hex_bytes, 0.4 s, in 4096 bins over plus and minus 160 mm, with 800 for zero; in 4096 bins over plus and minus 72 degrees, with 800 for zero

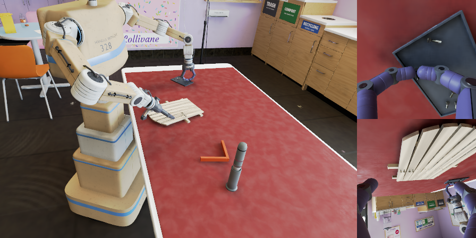R -36 652 1045, 42 65 64, -73 -18 66, 110, tips 0 -64 146, 0 63 147. L 121 747 1638, 10 99 4, -95 10 -30, 1, tips 0 9 130, 0 -9 131. Base. Camera 758, 3 56 83, 100 -6 0

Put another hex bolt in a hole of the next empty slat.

80080080080080080020C8008008008008008008027F77E9800800800FFF800800800800800800800800800
